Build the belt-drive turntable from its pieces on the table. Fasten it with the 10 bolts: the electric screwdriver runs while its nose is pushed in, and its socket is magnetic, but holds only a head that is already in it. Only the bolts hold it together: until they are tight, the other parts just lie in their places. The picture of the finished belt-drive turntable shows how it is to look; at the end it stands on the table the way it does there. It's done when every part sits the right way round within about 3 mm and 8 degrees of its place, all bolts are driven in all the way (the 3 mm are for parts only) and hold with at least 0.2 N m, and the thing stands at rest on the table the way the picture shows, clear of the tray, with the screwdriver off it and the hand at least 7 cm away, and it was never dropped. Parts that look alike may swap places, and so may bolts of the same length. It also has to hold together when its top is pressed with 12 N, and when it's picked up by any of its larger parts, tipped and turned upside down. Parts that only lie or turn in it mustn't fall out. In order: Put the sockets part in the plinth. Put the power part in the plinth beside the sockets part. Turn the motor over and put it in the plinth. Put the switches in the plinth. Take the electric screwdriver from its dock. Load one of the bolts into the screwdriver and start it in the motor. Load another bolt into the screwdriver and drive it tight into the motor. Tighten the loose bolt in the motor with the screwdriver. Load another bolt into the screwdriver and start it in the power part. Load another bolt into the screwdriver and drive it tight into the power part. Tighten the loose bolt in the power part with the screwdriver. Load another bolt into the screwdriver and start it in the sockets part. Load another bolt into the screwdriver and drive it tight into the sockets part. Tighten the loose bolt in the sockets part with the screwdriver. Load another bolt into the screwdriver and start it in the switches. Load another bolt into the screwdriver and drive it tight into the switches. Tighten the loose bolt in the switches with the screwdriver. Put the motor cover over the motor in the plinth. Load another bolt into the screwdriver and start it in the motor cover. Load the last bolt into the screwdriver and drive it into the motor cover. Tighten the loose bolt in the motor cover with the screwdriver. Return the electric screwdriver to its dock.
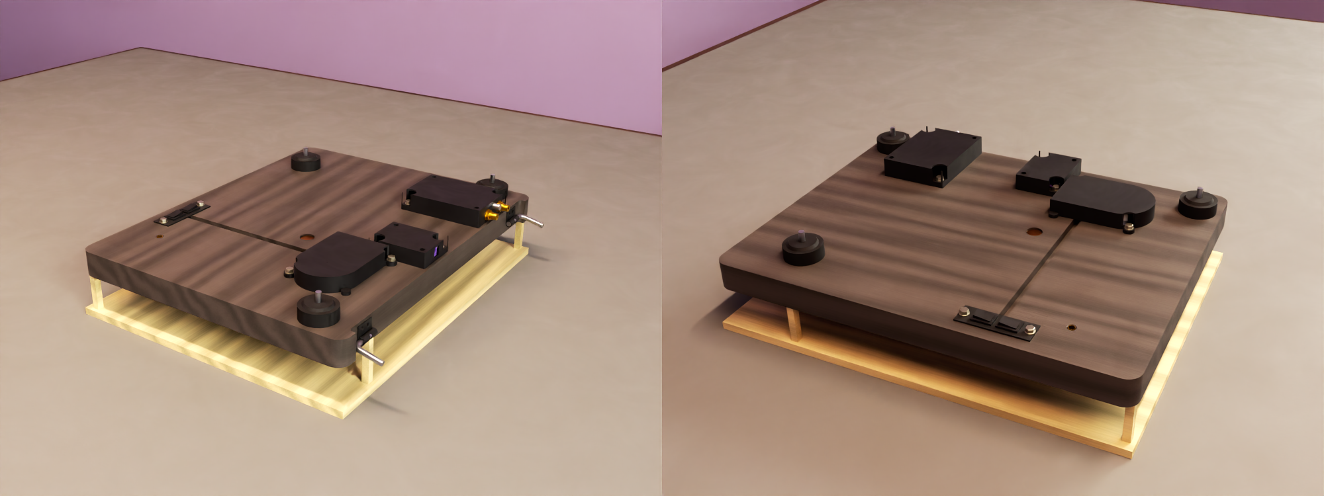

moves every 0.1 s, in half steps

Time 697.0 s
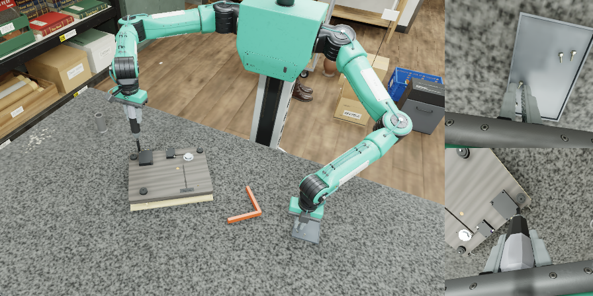C544 R430691480500600500405500532032e415644572 L586749408499600498596500472009e660668461

hold
hold
hold
hold
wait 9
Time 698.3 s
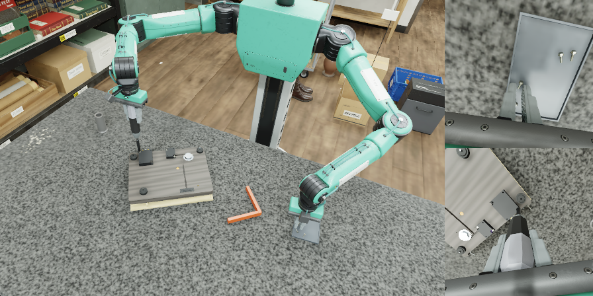C544 R430691480500600500405500532032e415644572 L586749408499600498596500472009e660668461

hold
hold
hold
hold
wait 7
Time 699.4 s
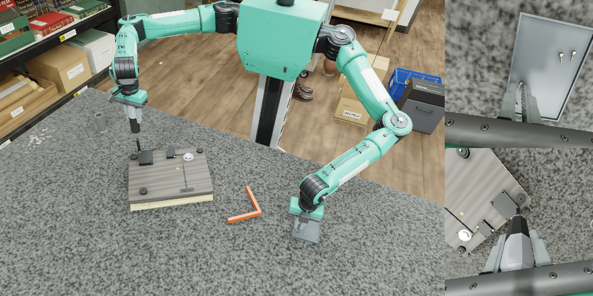C544 R430691480500600500405500532032e415644572 L586749408499600498596500472009e660668461

hold
hold
hold
hold
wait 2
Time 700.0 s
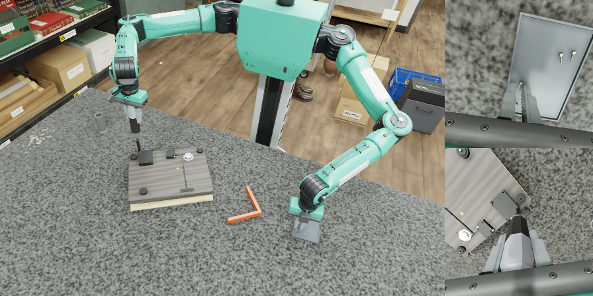C544 R430691480500600500405500532032e415644572 L586749408499600498596500472009e660668461

hold
hold
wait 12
R503496503
R503498503
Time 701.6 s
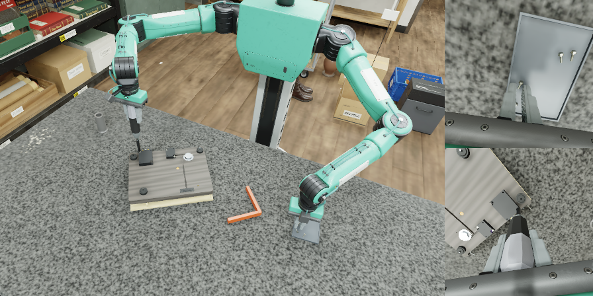C544 R430691480500600500405500532032e415644572 L586749408499600498596500472009e660668461

hold
R502500502
hold
R502498502
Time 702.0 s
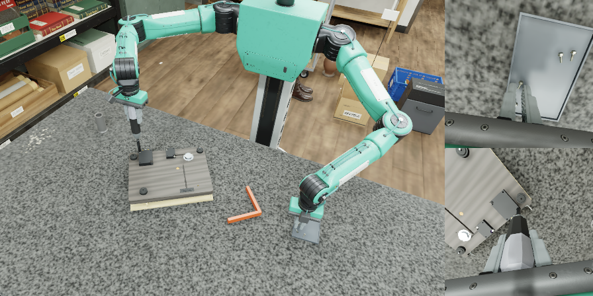C544 R430691480500600500405500532032e415644572 L586749408499600498596500472009e660668461

R502496502
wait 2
R503496503
R501496504
hold
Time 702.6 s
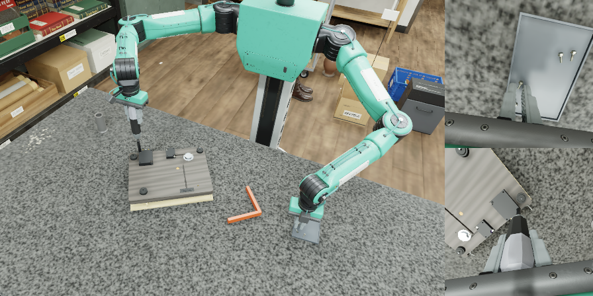C544 R430692481500600500405500532032e415644573 L586749408499600498596500472009e660668461

hold
R502496502
hold
R502498502
hold
R502498502
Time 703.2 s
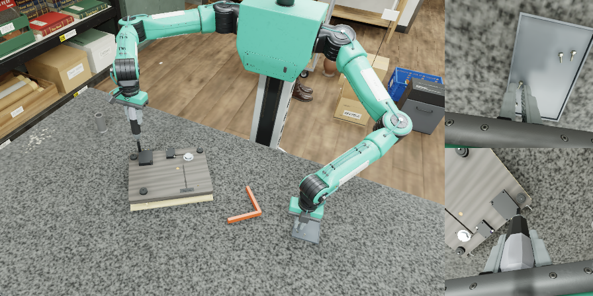C544 R430692480500600500405500532032e415644573 L586749408499600498596500472009e660668461

hold
hold
R500498502
hold
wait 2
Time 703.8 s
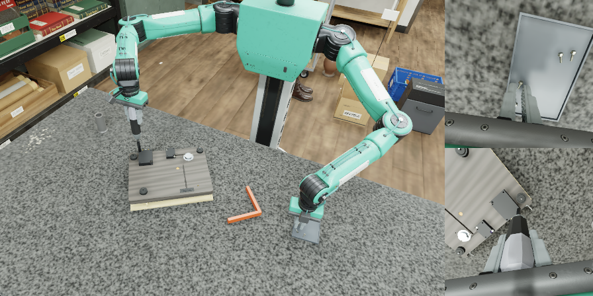C544 R430692480500600500405500532032e415645572 L586749408499600498596500472009e660668461

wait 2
R500500502
R500502502
R500506502
R500506502
hold
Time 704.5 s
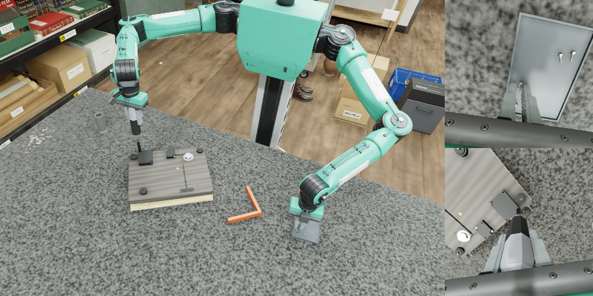C544 R430693481500600500405500532032e415645573 L586749408499600498596500472009e660668461

hold
hold
R502498502
R502494502
R502492502
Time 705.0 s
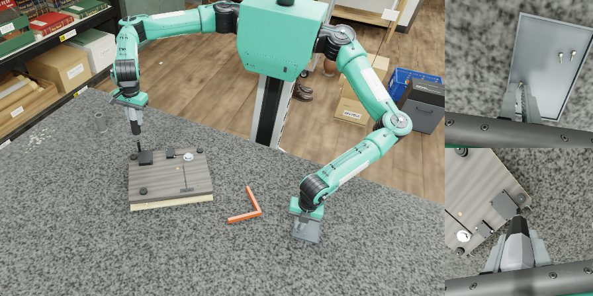C544 R430693481500600500405500532032e415645573 L586749408499600498596500472009e660668461

hold
hold
hold
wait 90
R500498502
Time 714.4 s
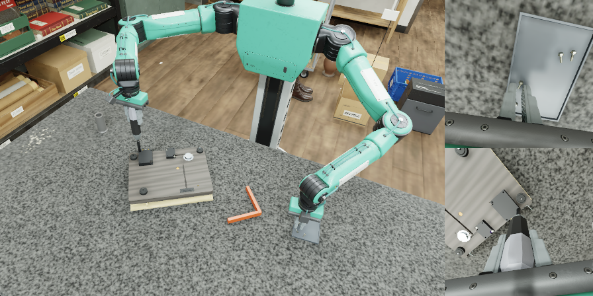C544 R430693481500600500405500532032e415645573 L586749408499600498596500472009e660668461

R502502502
R502504502
R503506503
hold
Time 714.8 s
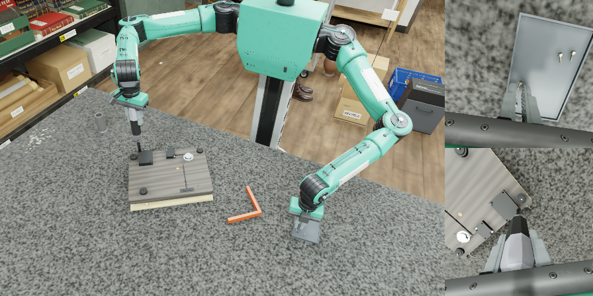C544 R430694481500600499405500532032e415645573 L586749408499600498596500472009e660668461

hold
R500504502
L500498502
hold
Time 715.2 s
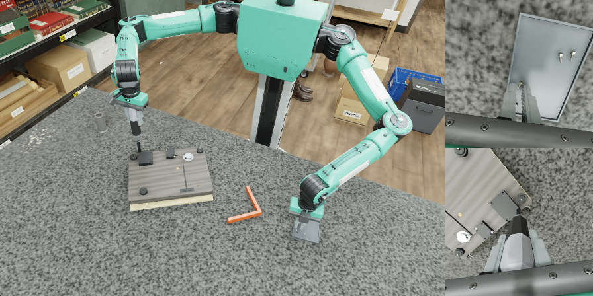C544 R430694480500600499405500532032e415645573 L586749408499600498596500472009e660668461

hold
hold
R503506503
R503502503
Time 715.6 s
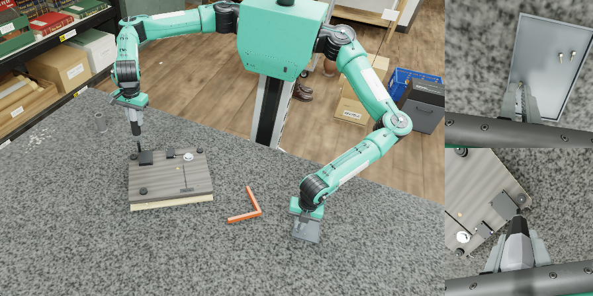C544 R430694481499600499405500532032e415645573 L586749408499600498596500472009e660668461

R500496502
R500494502
R500496502
hold
hold
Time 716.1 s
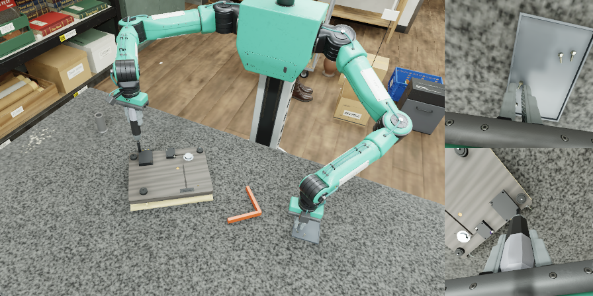C544 R430693480500600499405500532032e415645573 L586749408499600498596500472009e660668461

hold
hold
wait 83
L500498502500500500491
hold
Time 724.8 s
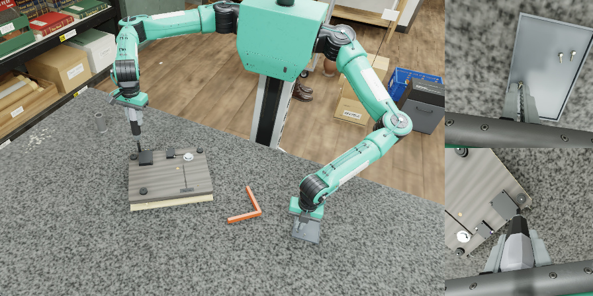C544 R430693480500600499405500532032e415645573 L586749408499600498596500472001e660668461

R503494503
R503480503 L502498502
R505466503 L502496502
R519456502 L502486502
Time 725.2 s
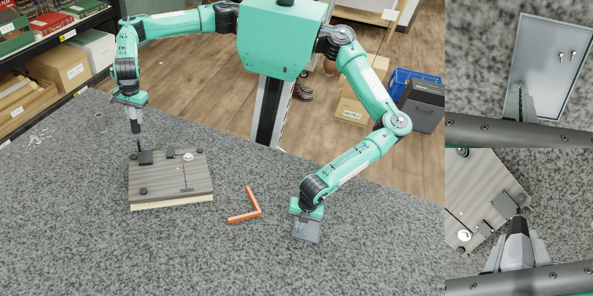C544 R430691481500600500405500532032e415644573 L586749408500600498596500472001e660668461

R541462499 L500470502
R571474496 L497448505500496502500
R597484494e512496462 L492434512503492505500
R613486493 L479444534510480518500
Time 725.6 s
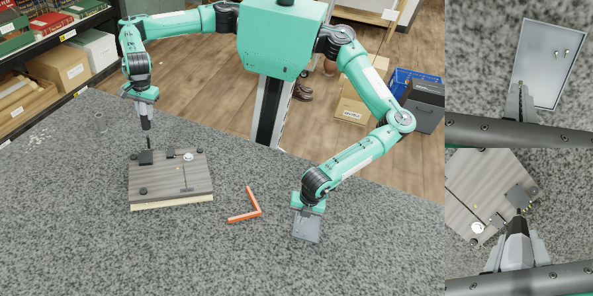C544 R443686480500600500405500532032e417643568 L585739409498600499597502475001e662665461

R613484493 L465468555517466529500
R613486493 L461488570522458534500
R611488493e526500441 L459490571526458535500
R612488495 L459490571531458536500
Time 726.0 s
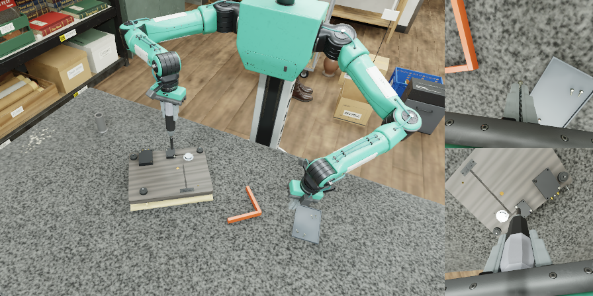C544 R467684478500600500405500532032e421643557 L577735421475596509597525504001e669667466

R612486495 L459488571532460534500
R612488495 L459486571534460531500
R612490495e542498431 L459486571538462530500
R612490495 L459486573542464530500e523526521
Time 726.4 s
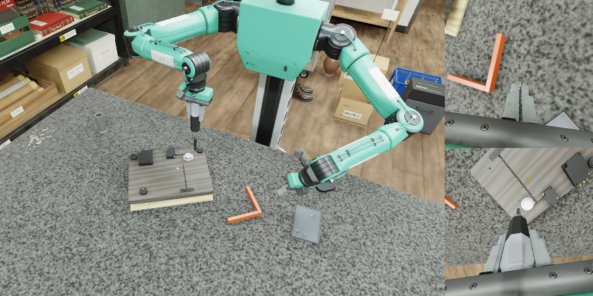C544 R490682477500600500405500532032e429643544 L568733436450584521583540539001e676672471

R613488493 L459486573544466529500
R614484495e559494427 L458486569545470527500
R612482497 L456486567545472527500
R608486498 L456486569549474526500
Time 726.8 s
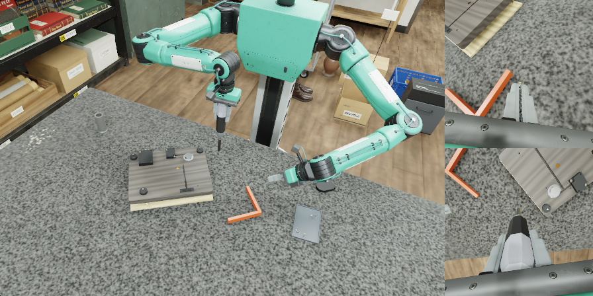C544 R511680475500600500405500532032e441642529 L561730448431566530565539565001e680678476

R606488496e566476438 L459486571550476523500
R591490494e558458450 L458484569552478523500e498546529
R572490494 L460484567552482523500
R553490498 L460482560548486520500
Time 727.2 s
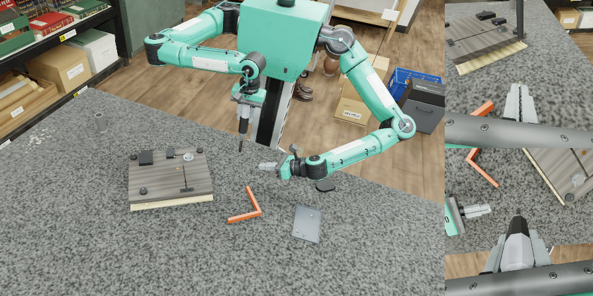C544 R534678473500600500405500532032e453636518 L551727464415537537545517588001e680687483

R537496502 L463490555540490515500
R525494501 L466488541527494510500
R516496500 L471492527516498507500
R511496502 L477494516
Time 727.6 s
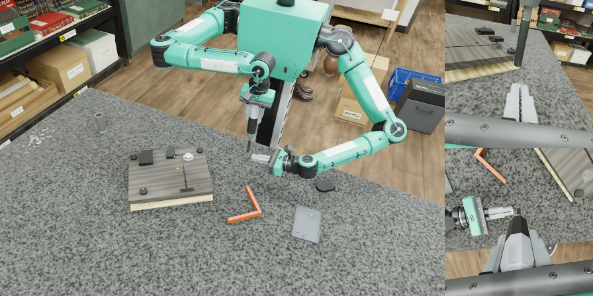C544 R540678473500600500405500532032e458636514 L544725472411522539540501592001e677694487

R507496503 L484496510
L489496507
L493498506
L495498505
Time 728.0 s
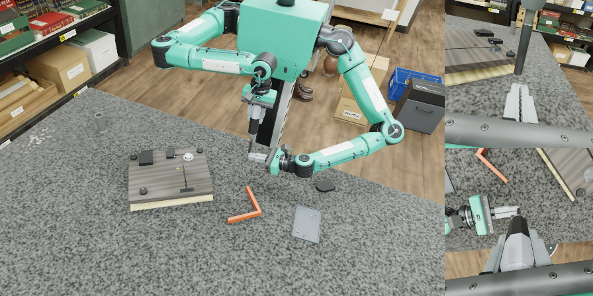C544 R541678473500600500405500532032e459636514 L541725473410521539540500592001e675695486

hold
hold
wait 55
L498494498
L497490495
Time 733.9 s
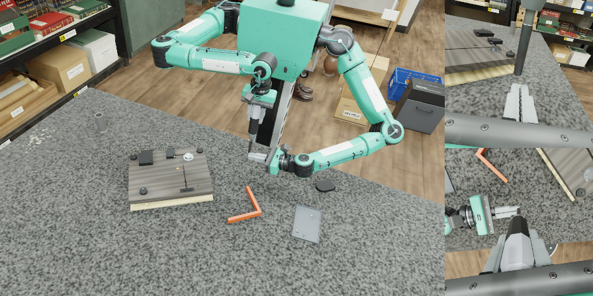C544 R541678473500600500405500532032e459636514 L541725473410521539540500592001e675695486

L496488493
L497488497
L498488500
L498488502
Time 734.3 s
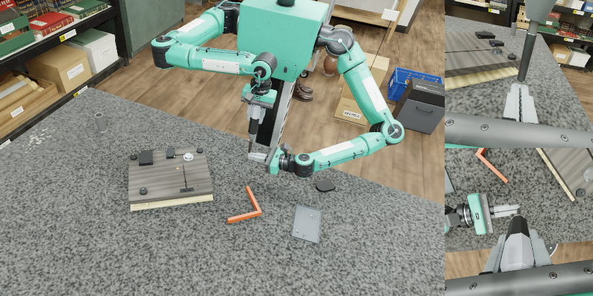C544 R541678473500600500405500532032e459636514 L540723472410521539540500592001e675694485

L498488502
L498488502
L498486502
L497484503
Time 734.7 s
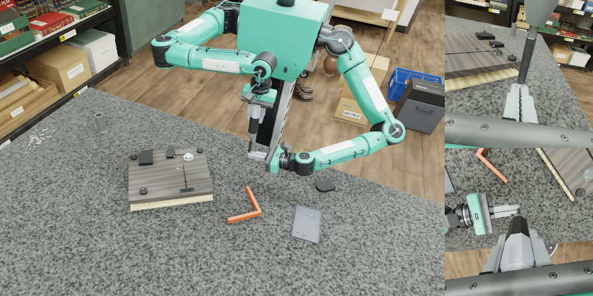C544 R541678473500600500405500532032e459636514 L540721472411522539540500592001e675694484

L497486505
hold
L498496502
L500502502
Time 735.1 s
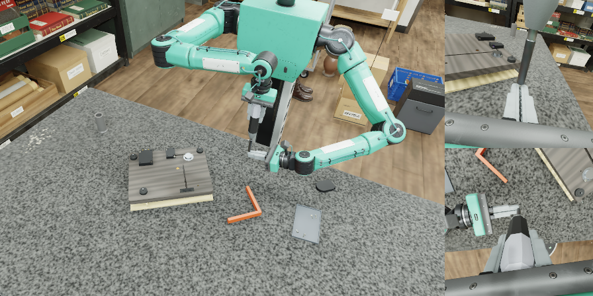C544 R541677473500600500405500532032e459636514 L540720472411522539540500592001e675693484

L500504502
L500502502
hold
hold
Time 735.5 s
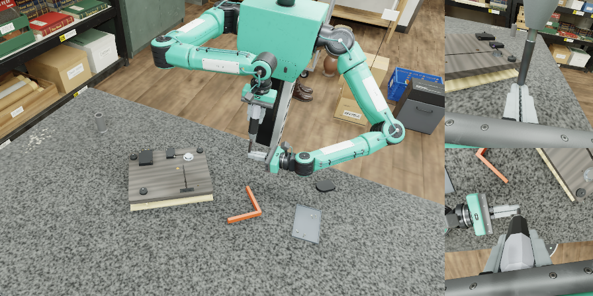C544 R541678473500600500405500532032e459636514 L540721472411521539540500592001e675694485

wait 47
L500498502500500500514
L498498502500500500508
hold
hold
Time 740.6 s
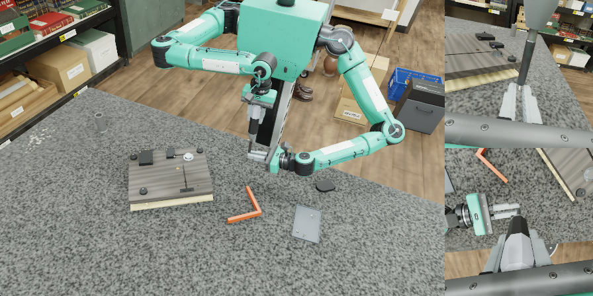C544 R541678473500600500405500532032e459636514 L540721472410521539540500592009e675694485

hold
L501498504
L504498501
L517498494
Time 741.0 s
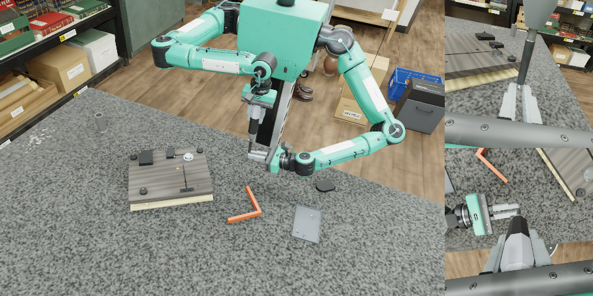C544 R541678473500600500405500532032e459636514 L541721472411521539540500592009e675694485

L535498484496500499500
L551502462478504495500e527468494
R497496503 L559508444461510490500
R480498502 L556514432444516488500
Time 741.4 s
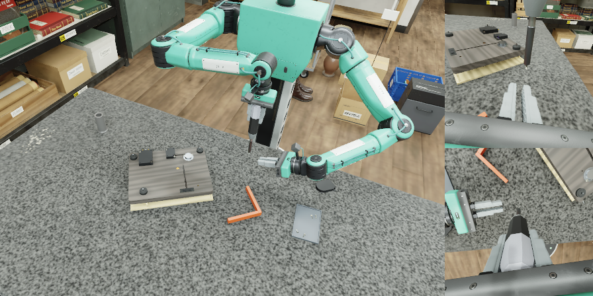C544 R541678473500600500405500532032e459636514 L552722462413532538545515588009e680688484

R457500501 L550520431435522484500
R430500499e452500533 L544520431432528481500
R409502498 L543520429434532480500
R394504495 L545520428436536480500
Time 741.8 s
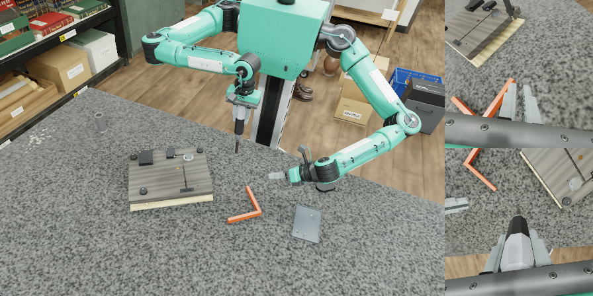C544 R525679472500600500405500532032e450637520 L562727447427560533565546561009e680679479

R386506495 L547522428439540477500
R384504494 L548518423441544476500
R384506496 L546518424445546476500
R387506497e449502557 L546518424449548475500
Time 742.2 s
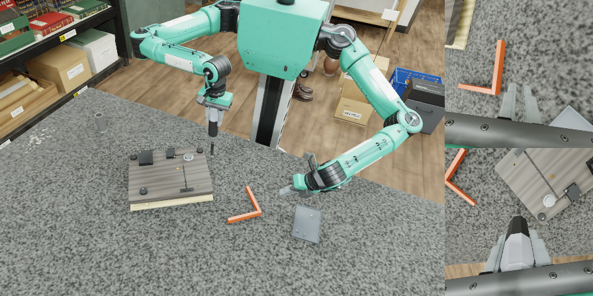C544 R501682470500600500405500532032e437639533 L572732431448582523585549516009e677674473

R389504499 L547516426453552472500e465478463
R388502497 L549514427456556469500
R387498497500500500500 L551510425460558468500
R385504499 L552516429466558467500
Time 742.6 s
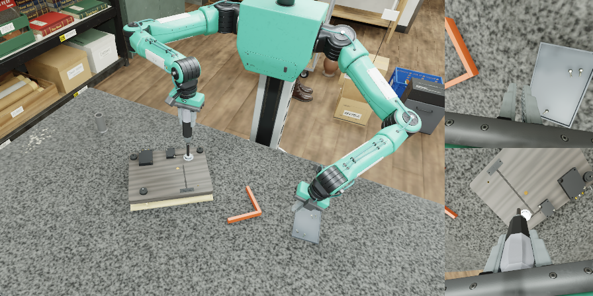C544 R478683469501600500405500532032e427639545 L583735414475596512590528467009e670669466

R387504497 L548514430470558466505
R388506495 L544520439476550468500
R392506496 L534530451484540475497
R403504497e487496523 L522534470490526484500
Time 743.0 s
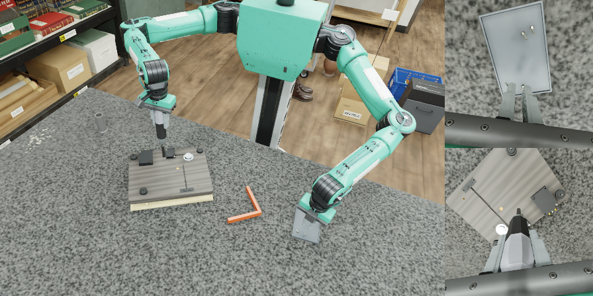C544 R454685468501600500405501532032e422640554 L591740402497600502577504436011e663667462

R422502499 L511532487494514491500e478506493
R449506499e497502507 L506526499
R473512500 L500514502498502498500
R490520502 L501516506
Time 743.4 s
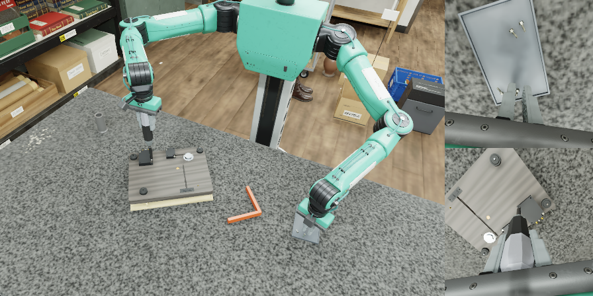C544 R444688467500600500405500532032e421640557 L592746401501600500574500433011e660668461

R498512500 L498508500
R502506502
R502502502 L500498502
hold
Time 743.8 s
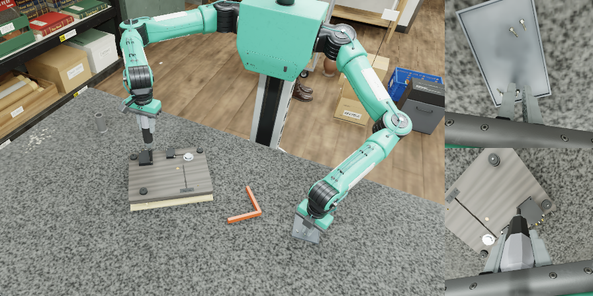C544 R444690467500600500405500532032e421641557 L592746401501600500574500433011e660668461

R500496502
hold
hold
hold
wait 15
